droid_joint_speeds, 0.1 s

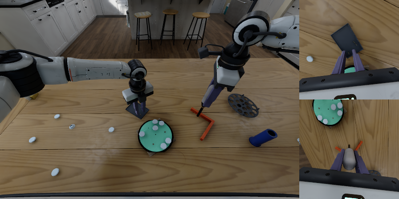R joints 110 50 -108 107 -78 84 -16, 442 -234 187, 0 0 -100, 94 -34 0, 33. L joints 87 14 -106 80 -90 73 96, 493 50 37, 0 1 -100, 51 -86 -1, 24. Torso joints 339. Base. Head 0 50. Camera 147 0 543, 64 0 -77, 0 -100 0

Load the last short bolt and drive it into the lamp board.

[0.00, 0.00, 0.00, 0.00, 0.00, 0.00, 0.00, 1.00, 0.00, 0.00, 0.00, -0.01, 0.00, 0.00, 0.00, 0.81, 0.000, 0.000, 0.000, 0.00, 0.00, 0.00]
